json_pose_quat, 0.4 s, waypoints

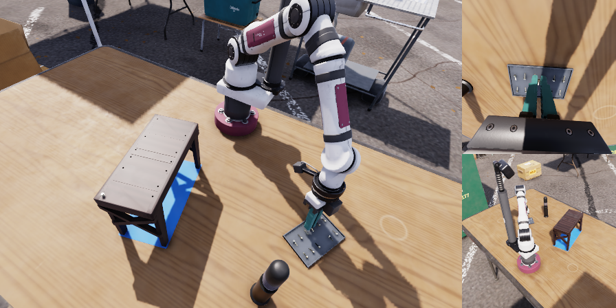R 288 385 33, 9 10 -99, -87 50 -3, 6. Camera 645 293 619, -59 -28 -76, -49 87 7
{"arm": {"position": [0.288, 0.385, 0.033], "rotation": [0.066, -0.500, 0.863, 0.022], "gripper": 0.006}}

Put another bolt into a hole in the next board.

{"arm": {"position": [0.373, 0.299, 0.117], "rotation": [0.083, -0.613, 0.776, -0.123], "gripper": 0.004}}
